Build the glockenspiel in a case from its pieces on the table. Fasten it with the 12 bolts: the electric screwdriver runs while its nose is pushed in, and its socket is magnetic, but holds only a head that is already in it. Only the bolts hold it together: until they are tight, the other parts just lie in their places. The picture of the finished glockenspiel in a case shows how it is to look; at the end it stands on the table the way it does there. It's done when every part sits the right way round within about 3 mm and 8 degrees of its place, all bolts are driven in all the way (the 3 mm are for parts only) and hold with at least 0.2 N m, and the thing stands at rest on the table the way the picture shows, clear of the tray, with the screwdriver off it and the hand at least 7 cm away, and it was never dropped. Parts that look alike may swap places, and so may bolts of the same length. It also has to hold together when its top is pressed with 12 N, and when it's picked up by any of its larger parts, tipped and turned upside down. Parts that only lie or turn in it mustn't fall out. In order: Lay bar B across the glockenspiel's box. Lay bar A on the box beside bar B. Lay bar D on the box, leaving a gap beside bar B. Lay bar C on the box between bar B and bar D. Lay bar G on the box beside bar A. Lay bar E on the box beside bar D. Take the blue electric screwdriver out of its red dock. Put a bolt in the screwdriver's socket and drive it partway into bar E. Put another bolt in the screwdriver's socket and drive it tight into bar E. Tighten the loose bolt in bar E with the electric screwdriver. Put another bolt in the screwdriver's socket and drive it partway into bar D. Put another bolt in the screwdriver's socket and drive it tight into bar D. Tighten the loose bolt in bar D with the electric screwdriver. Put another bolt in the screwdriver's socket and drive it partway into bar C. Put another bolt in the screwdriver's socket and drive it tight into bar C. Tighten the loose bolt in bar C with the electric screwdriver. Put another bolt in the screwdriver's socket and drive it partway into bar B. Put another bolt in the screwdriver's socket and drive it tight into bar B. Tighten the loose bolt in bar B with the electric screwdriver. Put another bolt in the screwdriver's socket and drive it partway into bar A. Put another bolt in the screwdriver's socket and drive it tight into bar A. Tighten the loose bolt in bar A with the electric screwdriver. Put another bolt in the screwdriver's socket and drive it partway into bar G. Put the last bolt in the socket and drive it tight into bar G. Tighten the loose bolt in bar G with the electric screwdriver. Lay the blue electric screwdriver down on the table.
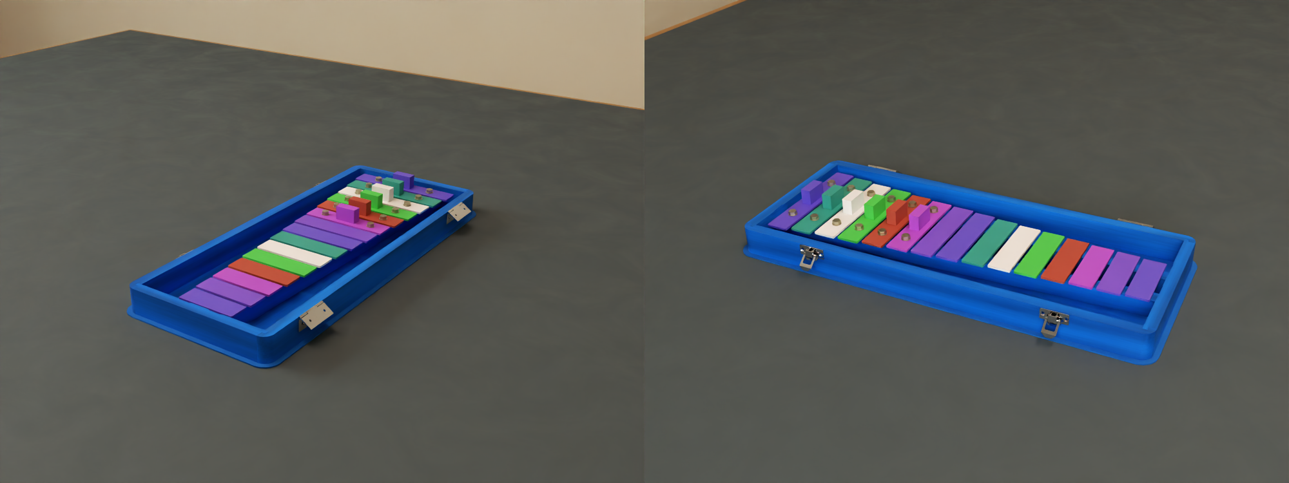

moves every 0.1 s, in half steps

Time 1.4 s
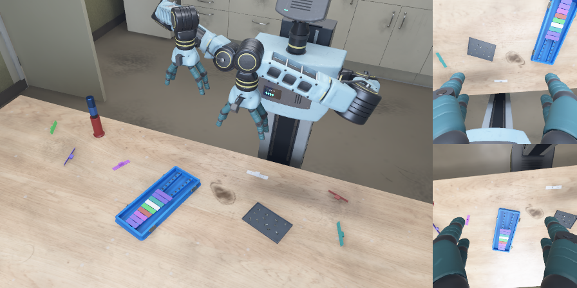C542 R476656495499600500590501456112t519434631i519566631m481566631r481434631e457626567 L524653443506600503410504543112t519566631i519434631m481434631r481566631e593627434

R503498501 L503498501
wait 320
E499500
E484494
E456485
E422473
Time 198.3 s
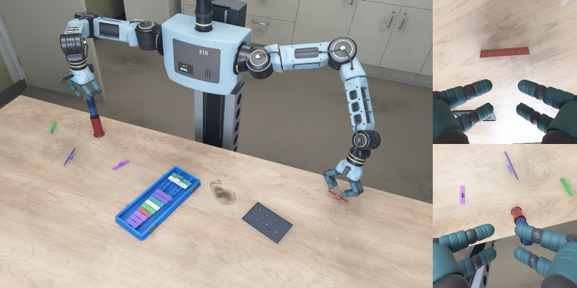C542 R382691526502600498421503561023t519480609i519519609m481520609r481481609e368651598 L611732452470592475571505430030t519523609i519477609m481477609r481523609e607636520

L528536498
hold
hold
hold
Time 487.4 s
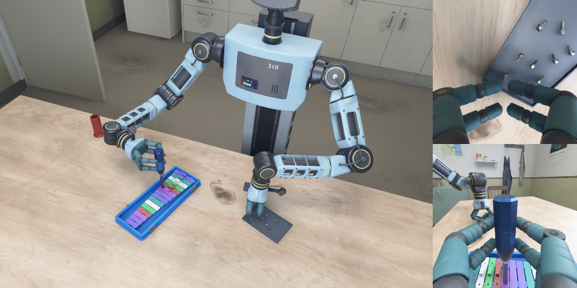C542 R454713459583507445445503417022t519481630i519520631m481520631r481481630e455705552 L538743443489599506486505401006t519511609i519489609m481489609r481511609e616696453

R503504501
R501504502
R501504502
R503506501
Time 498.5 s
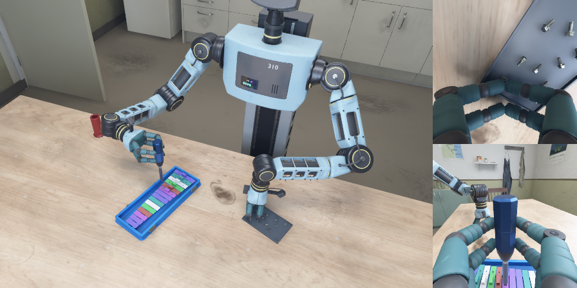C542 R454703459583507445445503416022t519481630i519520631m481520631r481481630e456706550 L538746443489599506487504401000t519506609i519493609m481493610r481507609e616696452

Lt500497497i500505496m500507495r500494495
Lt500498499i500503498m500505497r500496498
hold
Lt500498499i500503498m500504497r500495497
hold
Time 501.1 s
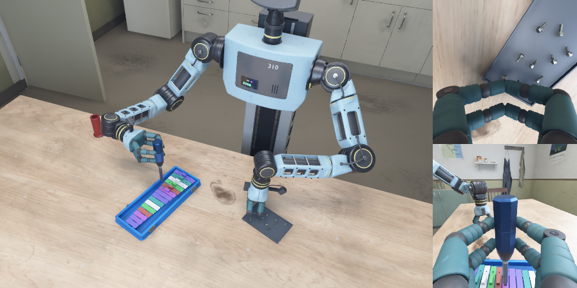C542 R454703459583507445445503416022t519481630i519520631m481520631r481481630e456706550 L538742443489599506488504401000t519505608i519495608m481495609r481506609e617694451

hold
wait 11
L501498502
R510498493504504498500 L501484502500504500500
R521500479511512495500 L501466502499510498500
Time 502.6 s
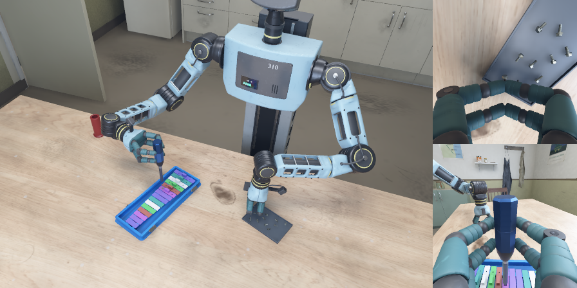C542 R454703459583507445445503417022t519481630i519520631m481520631r481481630e456706550 L538741443489599506487504401000t519505608i519495608m481495609r481506609e617693450

R539504460524522491500 L496464500498534492500
R553506443534532487500 L488476499494564483500
R565508431541540483500 L483490497490588478500
R569508424543544483500 L479498498486600475500
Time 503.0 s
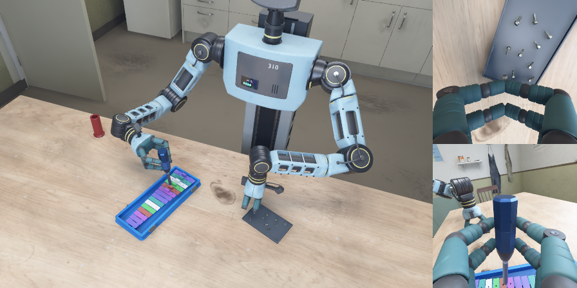C542 R462705451575513435434520428022t519481630i519520631m481520631r481481630e459708552 L537737442498600505459504409000t519505608i519495608m481495609r481506609e612691447

R572506423544546482500 L482500499483604477500
R572504423544546482500e521510484 L482502499479604479500
R574502422544546482500 L482502499476606482500
R573502420544546482500 L482502499474606488500
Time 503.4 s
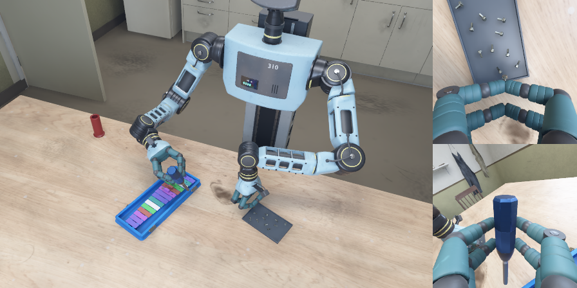C542 R474706438558526423422544455022t519481630i519520631m481520631r481481630e463710550 L535738441510599491415504448000t519505608i519495608m481495609r481506609e604686443

R575502419544546480500 L483502501473606490500
R573502420542548481500 L485504500472606495500
R572502418543548483500 L487504500471606500500
R571502419544548482500 L487504500471606504500
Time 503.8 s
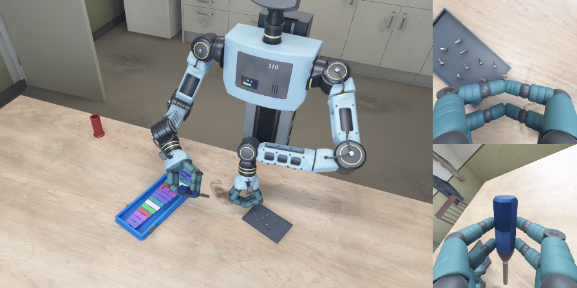C542 R486708424542541419420559489022t519481630i519520631m481520631r481481630e468711538 L533739439502596471400504505000t519505608i519495608m481495609r481506609e605682440

R569512435539542484500 L487504500473604508500
R567528458530534488500 L487504500475602512500
R557538485519522493500 L488502499480590514500
R542540505 L491500500484574514500
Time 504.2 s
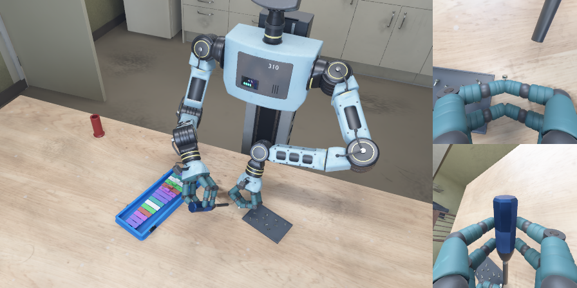C542 R497712415529554421426565517022t519481630i519520631m481520631r481481630e479711527 L530740437478590463419504559000t519505608i519495608m481495609r481506609e614677439

R526530512 L494498501490550511500t500496497
R514518511502502499500
L498500501
hold
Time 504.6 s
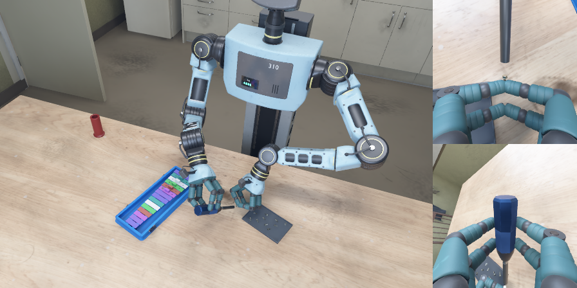C542 R500716417527555421426565520022t519481630i519520631m481520631r481481630e481713529 L529740436466587465434504575000t519504608i519495608m481495609r481506609e619675439

hold
hold
hold
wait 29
R501496502503502503500 L495496498
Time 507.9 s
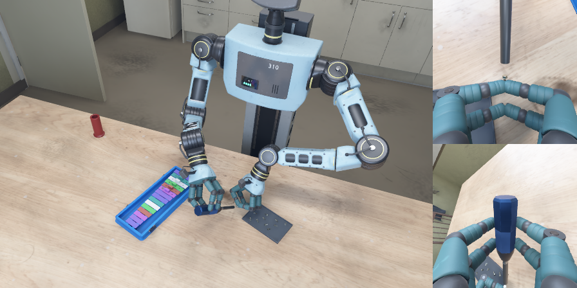C542 R500716417527555421426565520022t519481630i519520631m481520631r481481630e481713529 L529740436465587465434503575000t519504608i519495608m481495609r481506609e619675439

R501496502507506506500 L490492493
R503496501511510510500 L487490491
R503496503515514513500 L488490492
R505496502517516512500 L493490494
